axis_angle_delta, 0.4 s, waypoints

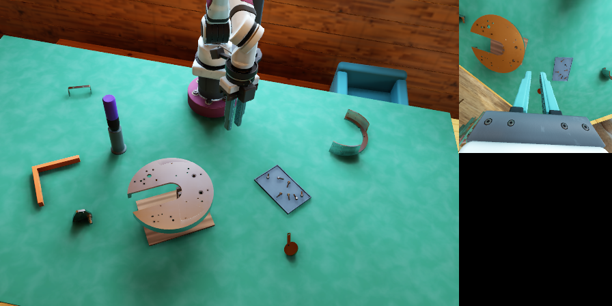R 360 113 290, 6 -2 -100, -70 71 -6, 18. Camera 1067 175 1042, -63 -6 -77, -18 98 7

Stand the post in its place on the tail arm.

position: 6.7 -9.5 -5.8; rotation: -0.16 -0.03 0.99 28.8
